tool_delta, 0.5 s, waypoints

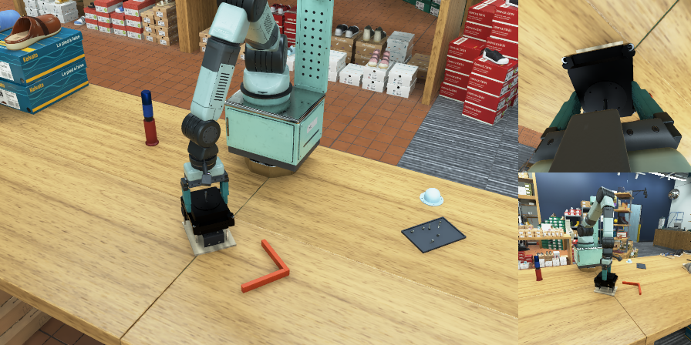R -144 858 1109, 0 100 0, 94 0 35, 90. Camera 973, 0 57 82, 100 0 0

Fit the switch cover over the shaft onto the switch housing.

R500501498500500500490
